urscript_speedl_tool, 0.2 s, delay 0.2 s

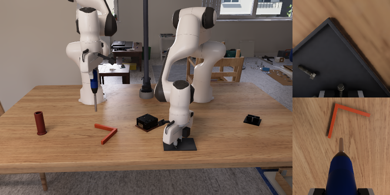R -244 323 1060, 0 100 0, -14 0 -99, 35. L 143 614 952, 0 100 0, 62 0 78, 14. Camera 631, 0 38 92, 100 0 0

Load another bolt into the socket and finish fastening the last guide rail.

speedl(in_tool([0.000, 0.000, 0.000, 0.00, 0.00, 0.00]), a=5) # right
rq_move(255) # right
speedl(in_tool([0.000, 0.000, 0.000, 0.00, 0.00, 0.00]), a=5) # left
rq_move(219) # left
